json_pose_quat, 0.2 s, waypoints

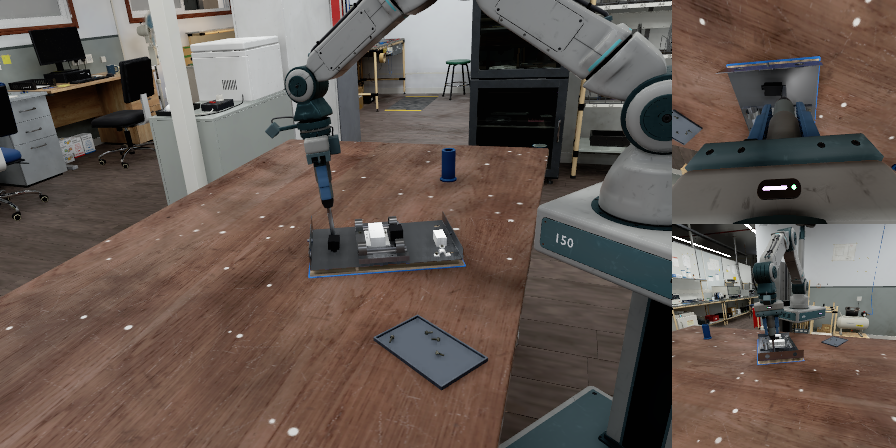R 373 -497 131, -3 12 -99, -51 -85 -9, 34. Base. Camera 865 394 497, -45 -80 -40, -85 52 -7
{"arm": {"position": [0.373, -0.497, 0.131], "rotation": [0.055, -0.962, 0.265, 0.031], "gripper": 0.034}, "base": [0.000, 0.000, 0.000]}

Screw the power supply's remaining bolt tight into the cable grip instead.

{"arm": {"position": [0.371, -0.492, 0.131], "rotation": [0.034, -0.963, 0.265, 0.024], "gripper": 0.000}}
